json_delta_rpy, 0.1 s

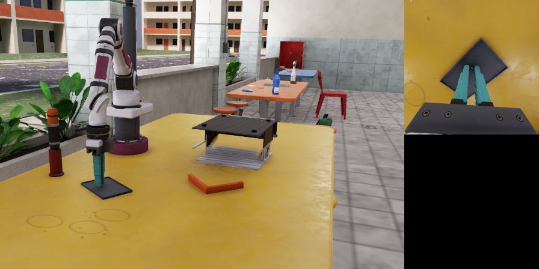R 141 -406 782, 0 0 -100, -16 99 0, 11. Camera 773 -1317 1193, -31 92 -23, 94 33 3

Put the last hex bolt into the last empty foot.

{"arm": {"position": {"x": -3.1, "y": -0.3, "z": 0.8}, "grip": 0.19}}
